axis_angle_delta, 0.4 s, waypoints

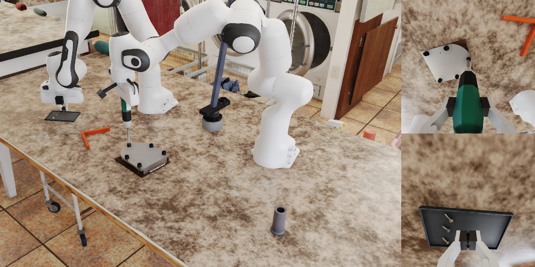R 399 -627 37, 0 0 -100, -64 77 0, 3. L 422 -112 235, 1 -1 -100, -32 -95 0, 33. Camera 1308 1005 924, -67 -55 -51, -64 77 2

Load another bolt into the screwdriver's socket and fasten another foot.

right gripper: 0.5
left position: 0.0 -0.2 0.1; rotation: -0.41 -0.91 -0.10 0.1; gripper: 0.0
